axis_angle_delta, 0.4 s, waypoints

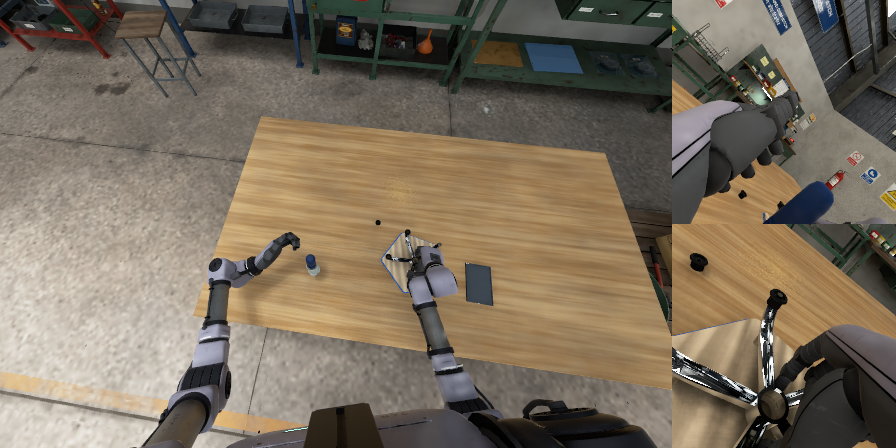R 356 -346 26, -1 0 -100, 93 -37 -1, 29, tips 15 16 124, 23 77 126, 5 44 74, -11 40 66, -27 38 59. L 394 99 182, -35 -93 8, -92 33 -20, 0, tips 65 -96 79, 24 -81 105, 5 -84 111, -14 -78 106, -33 -69 91. Base. Camera 215 -7 890, 36 -4 -93, -12 -99 0

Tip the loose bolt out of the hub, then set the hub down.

right position: 0.0 0.1 -0.1; gripper: 2.1; thumb: 0.0 0.5 0.0; index: 0.0 -0.7 0.0; middle: 0.0 0.0 0.0; ring: 0.0 0.0 0.0; little: 0.0 0.0 0.0
left position: 0.0 -0.1 0.0; rotation: -0.44 -0.82 -0.36 0.6; thumb: 0.0 0.0 0.0; index: 0.0 0.0 0.0; middle: 0.0 0.1 0.0; ring: 0.0 0.0 0.0; little: 0.0 0.0 0.0
base: 0.0 0.0 0.0
